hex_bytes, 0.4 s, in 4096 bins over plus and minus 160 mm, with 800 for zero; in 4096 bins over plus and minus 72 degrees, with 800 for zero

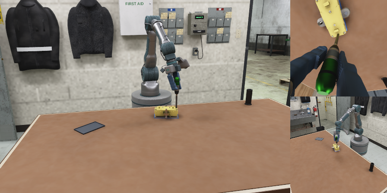R 198 365 1420, 25 95 -18, 63 -2 77, 30. Base. Camera 550, -1 28 96, 100 2 0

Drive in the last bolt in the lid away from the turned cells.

7EA81F7C9800800800FEC800800800
